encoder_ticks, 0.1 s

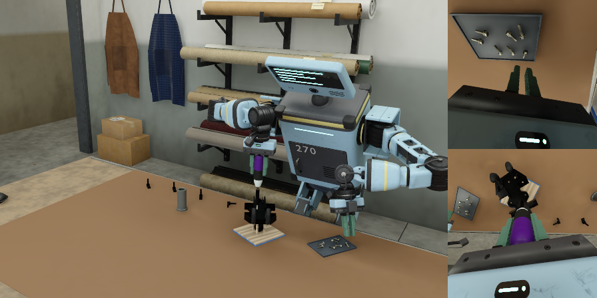R joints 133 18 -86 85 -79 98 -128, 533 -61 246, 0 0 -100, 26 -97 0, 34. L joints 109 53 -92 127 59 -96 120, 452 268 60, 26 27 -93, -71 70 1, 12. Torso joints 362. Base. Camera 1859 638 822, -80 -51 -31, -54 84 2
3556,2257,1064,3011,1149,3168,596,34,3284,2651,999,3496,2715,951,3415,12,362,0,0,2048

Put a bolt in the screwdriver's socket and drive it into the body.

3557,2257,1065,3011,1150,3169,596,0,3282,2651,998,3496,2713,951,3416,12,362,0,0,2048
